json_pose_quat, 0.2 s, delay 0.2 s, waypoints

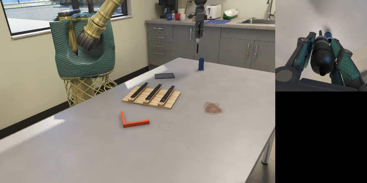R 861 -73 1060, 0 0 -100, -4 100 0, 33. Base. Camera 678 -1735 1374, -16 89 -42, 99 15 -6
{"arm": {"position": [0.861, -0.073, 1.060], "rotation": [0.001, 0.022, -1.000, -0.002], "gripper": 0.033}, "base": [0.000, 0.000, 0.000]}

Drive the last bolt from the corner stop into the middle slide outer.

{"arm": {"position": [0.813, -0.160, 1.070], "rotation": [0.003, -0.179, -0.984, 0.001], "gripper": 0.023}}
